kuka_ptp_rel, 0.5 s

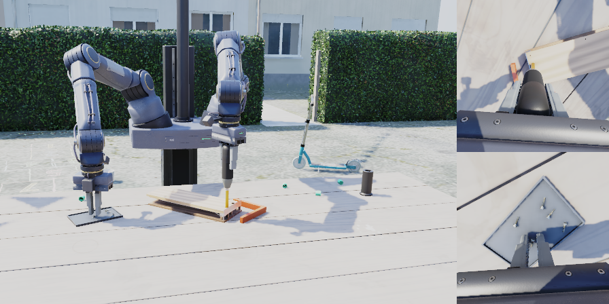R joints 29 61 10 77 -42 42 27, 527 -371 25, 0 0 -100, 35 94 0, 12. L joints -29 69 -28 56 7 63 -52, 612 37 180, 0 0 -100, -91 -42 0, 36. Torso joints 585. Base. Camera 1902 -309 538, -94 25 -23, 25 97 2

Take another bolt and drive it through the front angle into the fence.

R: PTP_REL {A1 -1.50, A2 1.14, A3 -2.36, A4 -3.63, A5 3.91, A6 0.95, A7 10.05}
R: GRIP(10.0)
L: GRIP(19.6)
